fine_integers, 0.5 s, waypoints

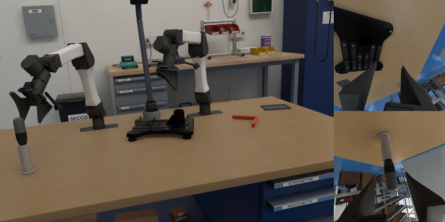R 460 -545 946, 63 -38 -68, 52 86 0, 75. L 334 61 986, 32 -25 -92, 89 -24 38, 61. Camera 1686 -300 1251, -94 22 -26, 24 97 -6
46006,-54494,94595,6243,22471,-2730,7500,33424,6074,98615,21983,16315,1547,6120

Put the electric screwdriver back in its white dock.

46006,-54495,94590,6247,22467,-2732,7500,36967,14819,95874,17503,22215,1307,6820
